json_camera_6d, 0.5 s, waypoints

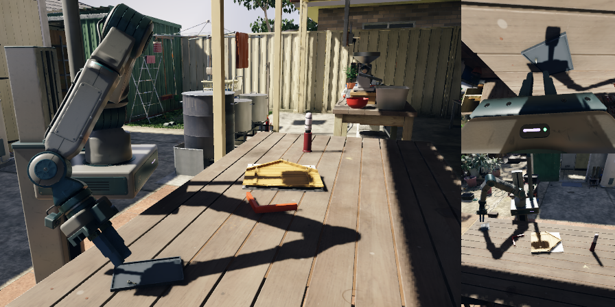R -225 210 733, 61 79 7, 21 -25 95, 20. Base. Camera 451, -1 -97 -25
{"arm": {"position": [-0.225, 0.210, 0.733], "rotation": [-0.766, 0.561, 0.315, 0.208, -0.246, 0.946], "gripper": 0.020}, "base": [0.000, 0.000, 0.000]}

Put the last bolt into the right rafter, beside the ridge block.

{"arm": {"position": [-0.227, 0.230, 0.734], "rotation": [-0.765, 0.560, 0.318, 0.212, -0.247, 0.946], "gripper": 0.020}, "base": [0.000, 0.000, 0.000]}
